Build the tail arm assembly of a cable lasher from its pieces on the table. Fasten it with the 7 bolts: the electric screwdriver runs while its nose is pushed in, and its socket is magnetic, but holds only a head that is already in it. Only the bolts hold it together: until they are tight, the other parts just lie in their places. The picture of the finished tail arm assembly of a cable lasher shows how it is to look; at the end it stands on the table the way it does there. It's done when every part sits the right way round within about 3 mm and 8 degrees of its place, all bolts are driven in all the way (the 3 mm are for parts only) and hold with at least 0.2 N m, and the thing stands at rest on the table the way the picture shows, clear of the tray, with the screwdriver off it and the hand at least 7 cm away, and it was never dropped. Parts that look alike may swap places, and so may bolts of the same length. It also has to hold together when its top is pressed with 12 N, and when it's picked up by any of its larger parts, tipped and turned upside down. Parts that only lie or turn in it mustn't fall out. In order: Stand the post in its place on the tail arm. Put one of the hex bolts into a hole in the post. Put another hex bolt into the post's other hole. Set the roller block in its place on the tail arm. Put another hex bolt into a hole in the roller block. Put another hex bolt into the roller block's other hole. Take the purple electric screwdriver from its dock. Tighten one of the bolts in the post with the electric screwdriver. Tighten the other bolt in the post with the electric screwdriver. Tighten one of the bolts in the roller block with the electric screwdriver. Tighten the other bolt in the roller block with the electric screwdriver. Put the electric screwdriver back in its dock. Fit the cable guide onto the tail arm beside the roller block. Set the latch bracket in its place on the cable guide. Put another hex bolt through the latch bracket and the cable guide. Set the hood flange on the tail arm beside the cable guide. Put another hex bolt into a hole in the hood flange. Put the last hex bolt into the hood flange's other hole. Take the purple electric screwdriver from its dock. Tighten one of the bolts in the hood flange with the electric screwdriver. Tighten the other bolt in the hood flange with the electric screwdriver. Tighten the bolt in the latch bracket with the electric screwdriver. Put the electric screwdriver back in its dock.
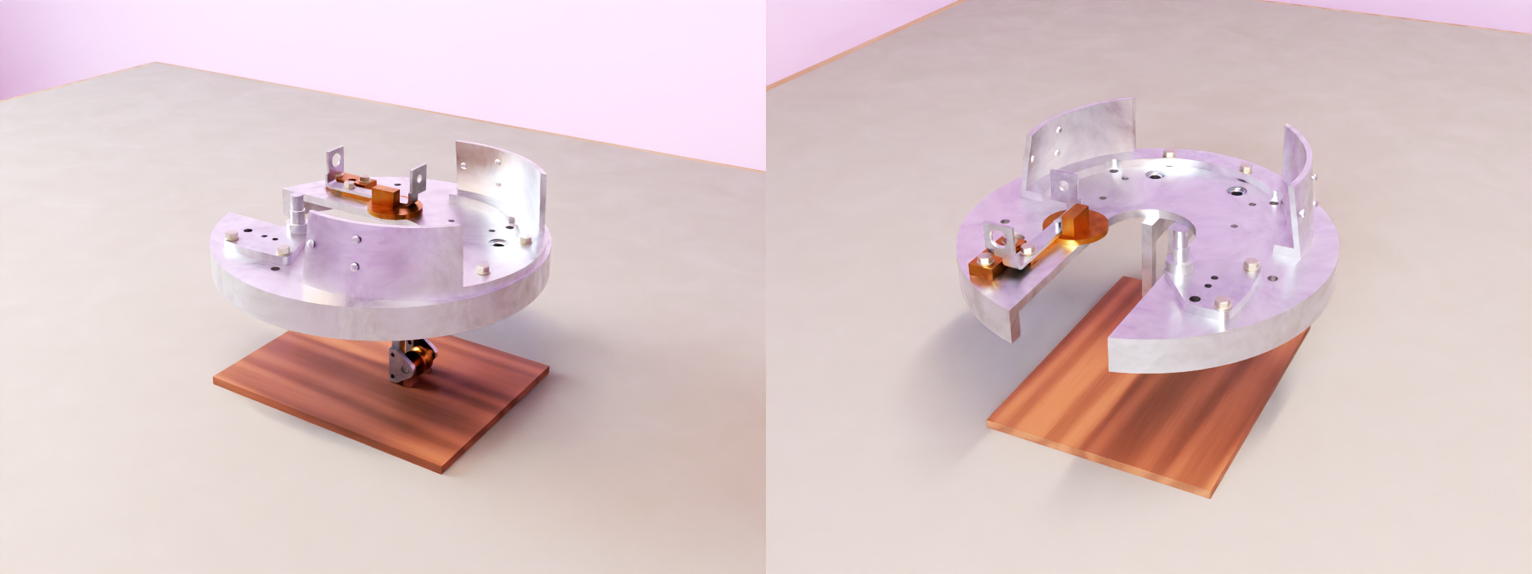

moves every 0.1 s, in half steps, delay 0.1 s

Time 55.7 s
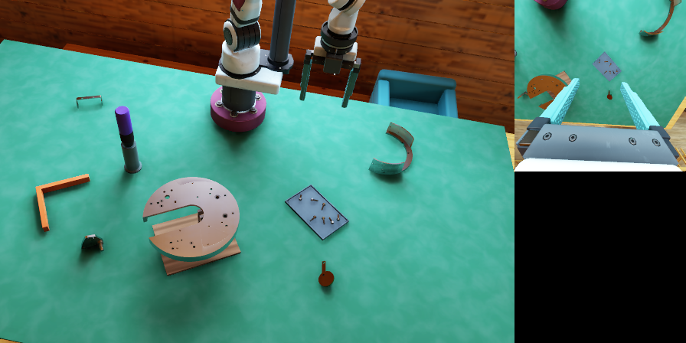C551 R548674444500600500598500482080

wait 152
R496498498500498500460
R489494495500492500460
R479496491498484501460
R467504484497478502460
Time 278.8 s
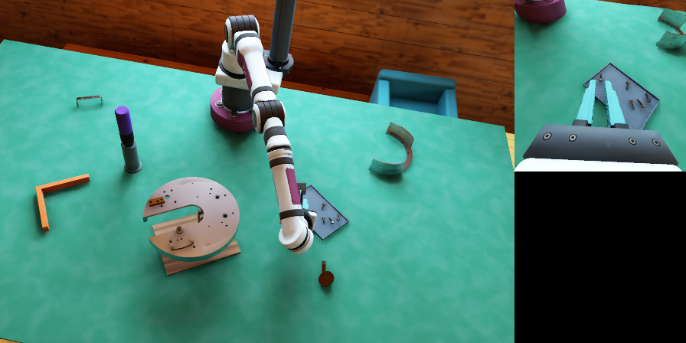C551 R546753434517559579598499480016

R507522527500506500500
R506518523
R505510514
R501506509
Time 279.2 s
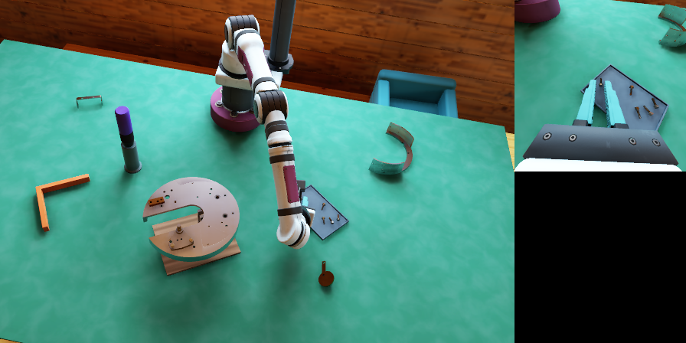C551 R547757439519559579597499477016

R500506507
R502504506
hold
R501506502500502500484
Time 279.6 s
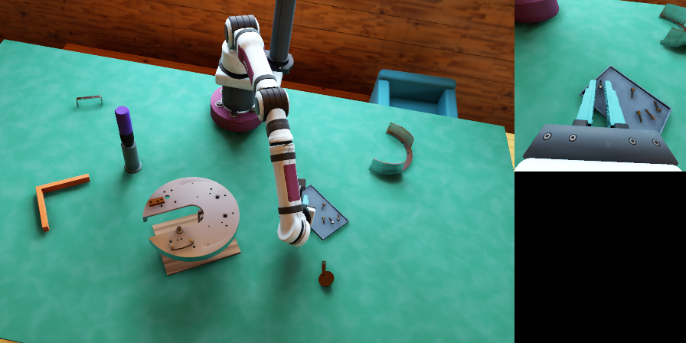C551 R547757440519559579597499477016

hold
hold
hold
hold
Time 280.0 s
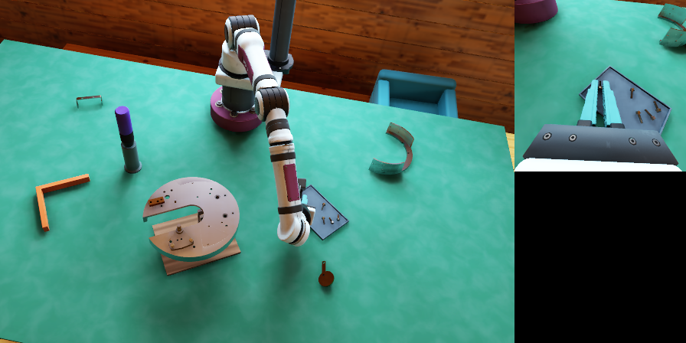C551 R548757440520558579597499476008

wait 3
R498502501
R498492501
R498480501
R500470500
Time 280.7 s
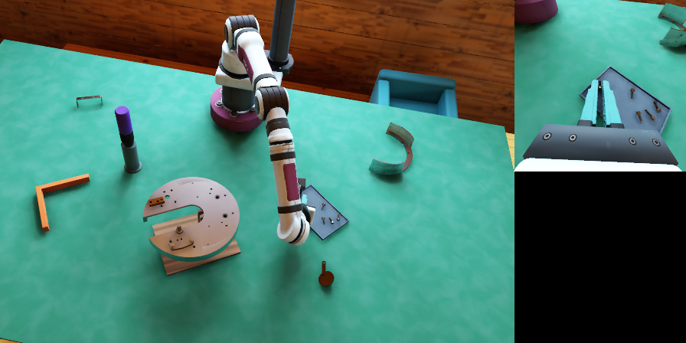C551 R547757440520559578597499476008

R500470500
R500482500
hold
hold
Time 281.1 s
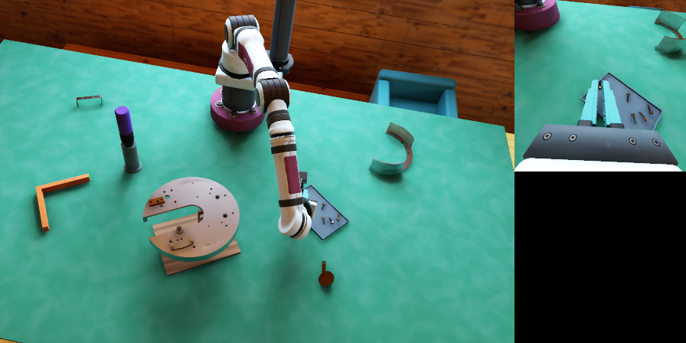C551 R547752440520559578597499476008

hold
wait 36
R498496501
R492482499496498498500
R484466494490498497500
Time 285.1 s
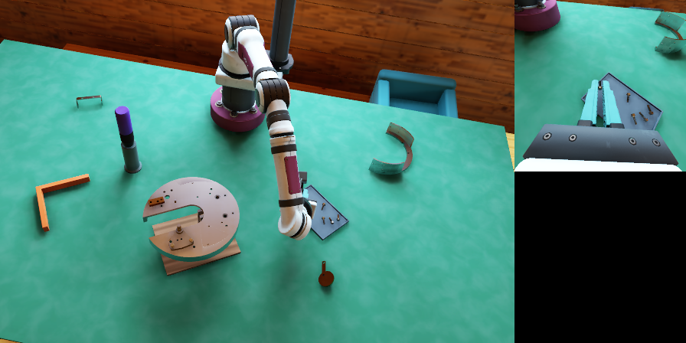C551 R547751440520559578597499476008

R467454492484498494500
R450448489477498495500
R437450484469498495500
R433456482467496494500
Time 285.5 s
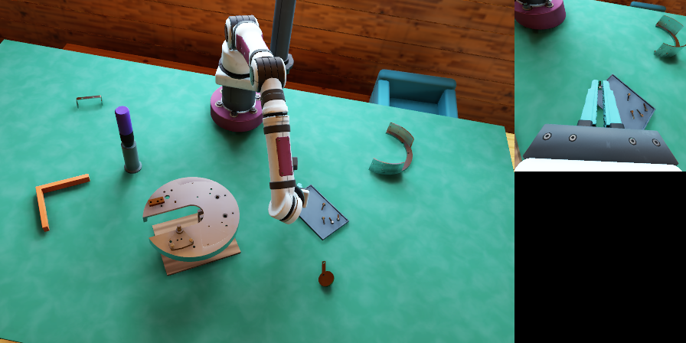C551 R539741438522569568597491477008

R430460481464496494500
R429464480463496497500
R429468480463496500500
R429470480464498501500
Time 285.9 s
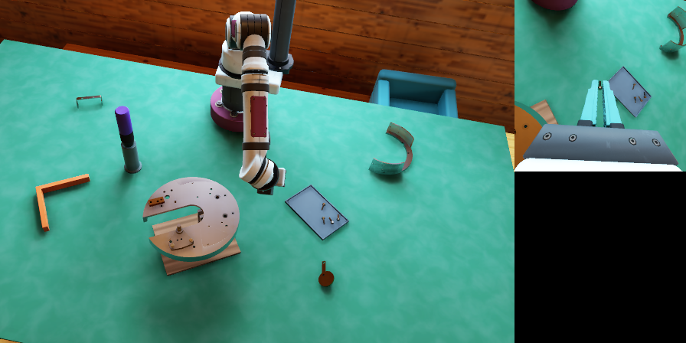C551 R524733434525584548597482483008

R426472479462498502500
R425472477462496502500
R425474477462496505500
R424476476463498507500
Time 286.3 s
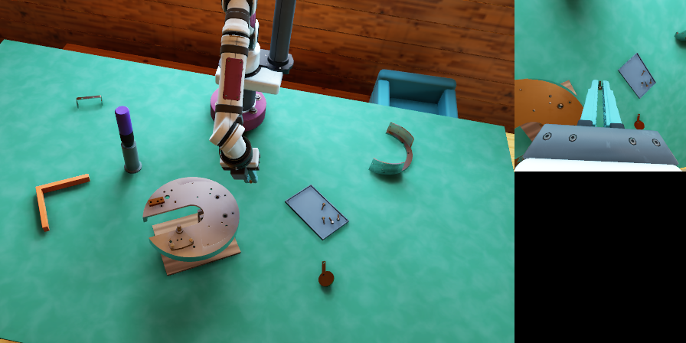C551 R511727430524593526597478489008

R422478477464498508500
R420478478463498510500
R419480477462498512500
R417482476463498514500
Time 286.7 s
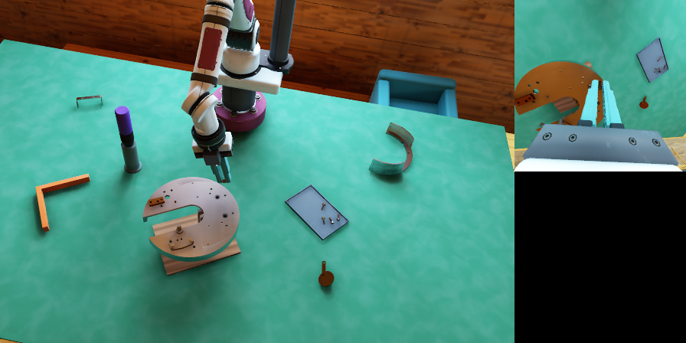C551 R492721425519598496598481496008

R413486478464498516500
R410488478464498516500
R409494479466498517500
R413504481468498518500
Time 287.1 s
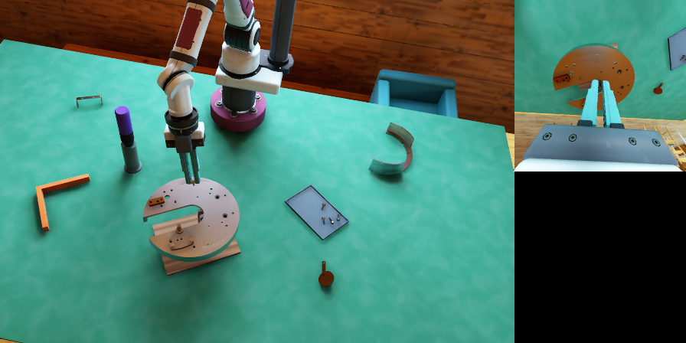C551 R474718420510595471600490502008

R428520485474500516500
R446532490482500513500
R469534495
R488530501496500505500
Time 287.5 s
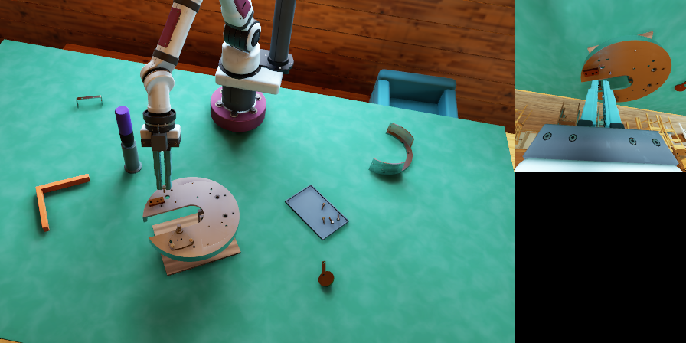C551 R460723418501590456600500503008

R498518501
hold
R500500500
hold
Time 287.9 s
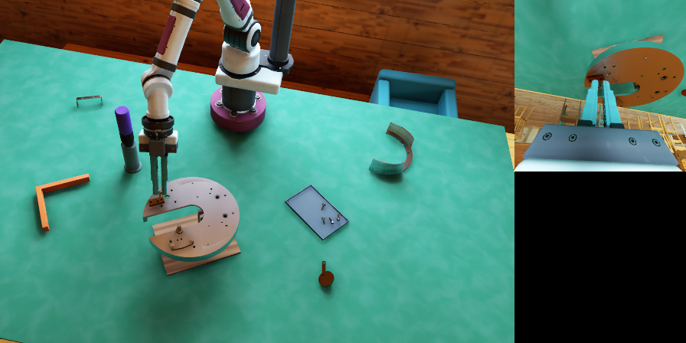C551 R460726418500589455600502503008

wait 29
R501500502499500498500
R503500500
R502500499
R500504497498500501500
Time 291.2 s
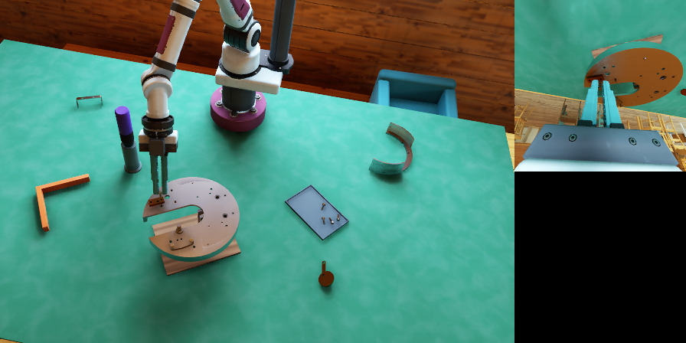C551 R460726418500589455600501503008

R502506499
R501508502
R500506500
R500504500
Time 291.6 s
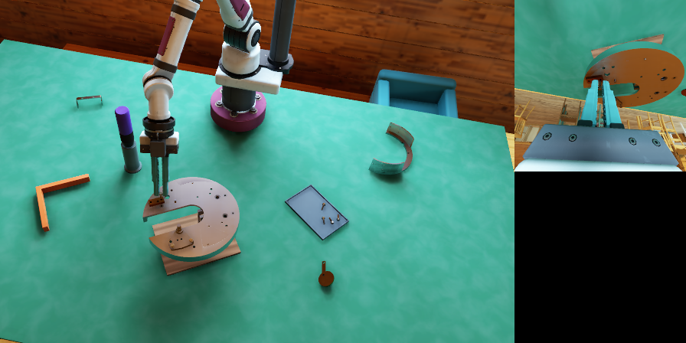C551 R460727418500589454600502503008

R500504500
R500506500
hold
R500504500
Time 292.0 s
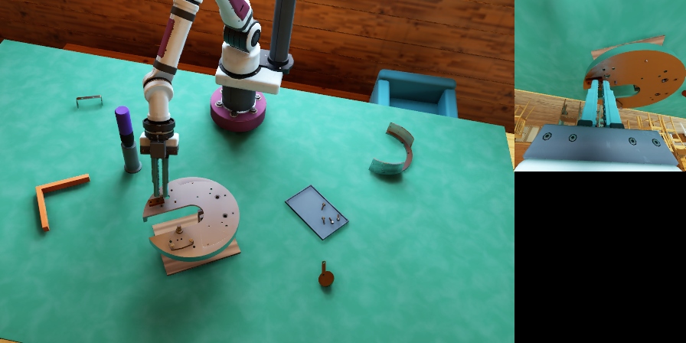C551 R460728418500589454600502503008

R500504500
R500504500
hold
hold
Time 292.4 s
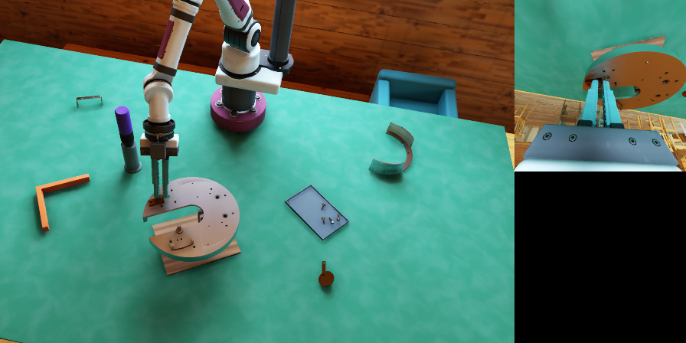C551 R460729418500589454600502503008

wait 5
R500500500500500500515
R500500500500500500508
hold
hold
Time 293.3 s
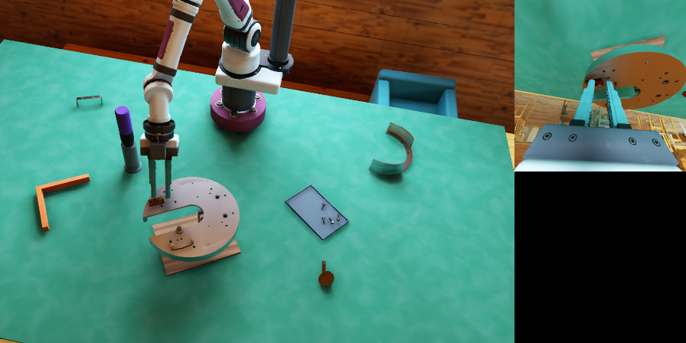C551 R460729418500589454600502503017

R500494503
R499482508
R500470514
R501466519
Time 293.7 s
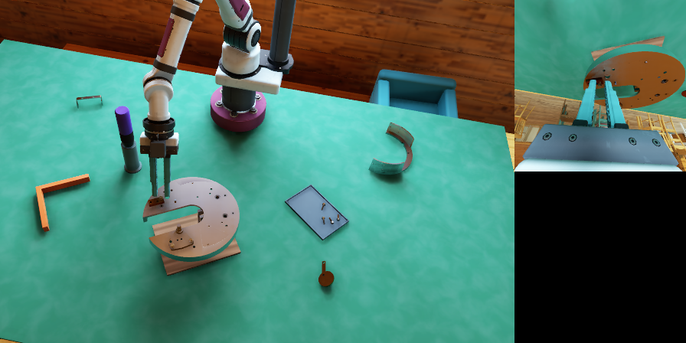C551 R460726419500589454600502503016

R500470517
R499484508
hold
hold
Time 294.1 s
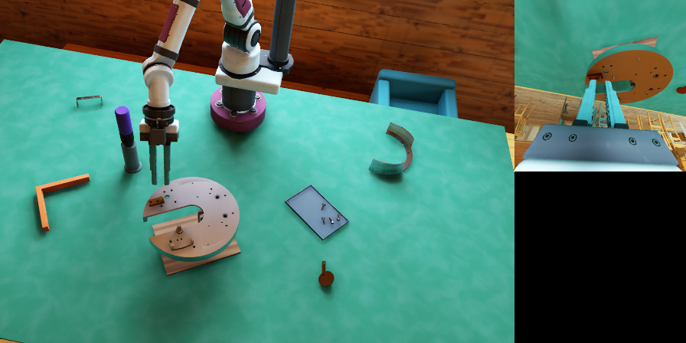C551 R460721421500589454600502503016

R500500500
hold
hold
hold
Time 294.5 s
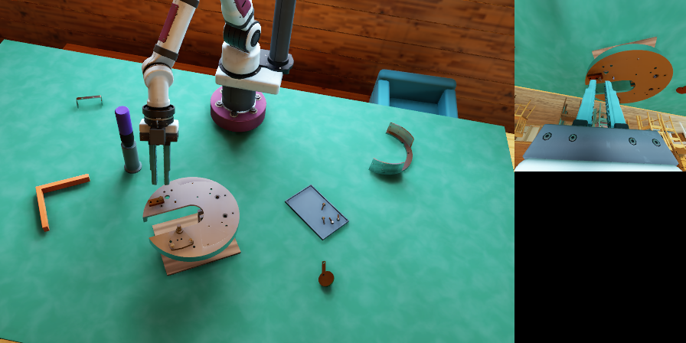C551 R460721421500589454600502503016

hold
hold
hold
hold
